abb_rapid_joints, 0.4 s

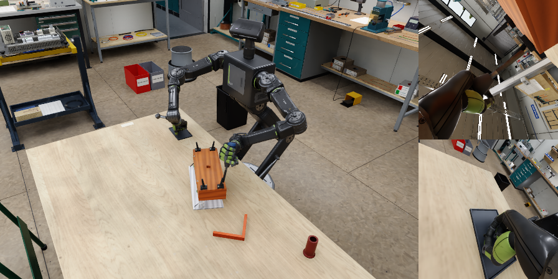R joints 80 9 -110 68 99 -104 -165, 432 -113 -1, -3 -2 -100, -71 -71 4, 0, tips 18 39 106, 19 53 108, 6 44 74, -10 40 66, -21 39 59. L joints 61 75 -86 106 -36 -83 26, 506 553 254, 17 96 21, -96 22 -20, 0, tips 16 -43 124, 17 -52 123, 6 -42 77, -10 -38 74, -22 -36 71. Torso joints 368. Base. Camera 1194 1400 1103, -45 -69 -56, -84 54 2
T_ROB_R: MoveAbsJ [80.3,9.2,-109.6,68.3,98.9,-104.4,-165.1], vmax, fine, tool0;
T_ROB_R: g_MoveTo 0.0;
T_ROB_R: Set_thumb [17.8,39.3,106.3];
T_ROB_R: Set_index [19.4,53.0,107.8];
T_ROB_R: Set_middle [6.5,43.7,74.0];
T_ROB_R: Set_ring [-9.7,39.9,65.7];
T_ROB_R: Set_little [-21.2,38.9,59.5];
T_ROB_L: MoveAbsJ [61.0,74.6,-86.0,106.1,-35.7,-83.1,26.1], vmax, fine, tool0;
T_ROB_L: g_MoveTo 0.0;
T_ROB_L: Set_thumb [16.0,-42.8,123.9];
T_ROB_L: Set_index [17.0,-52.4,122.9];
T_ROB_L: Set_middle [5.9,-41.8,77.0];
T_ROB_L: Set_ring [-9.6,-38.3,73.9];
T_ROB_L: Set_little [-22.5,-36.4,71.4];
Set_torso [367.8];
Set_base [0.0,0.0,0.0];

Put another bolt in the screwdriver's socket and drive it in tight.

T_ROB_R: MoveAbsJ [80.2,9.2,-109.6,68.1,98.8,-104.3,-165.2], vmax, fine, tool0;
T_ROB_R: Set_thumb [17.7,42.2,103.8];
T_ROB_R: Set_index [19.4,48.9,105.3];
T_ROB_R: Set_middle [6.5,43.7,71.0];
T_ROB_R: Set_ring [-9.7,40.4,63.2];
T_ROB_R: Set_little [-20.7,38.9,56.9];
T_ROB_L: MoveAbsJ [61.1,74.7,-85.9,106.3,-35.3,-83.0,26.1], vmax, fine, tool0;
T_ROB_L: Set_thumb [18.1,-57.6,118.0];
T_ROB_L: Set_index [18.8,-40.9,117.8];
T_ROB_L: Set_middle [5.9,-42.4,72.7];
T_ROB_L: Set_ring [-9.7,-40.5,65.8];
T_ROB_L: Set_little [-20.7,-38.8,59.6];
Set_base [0.0,0.2,0.0];
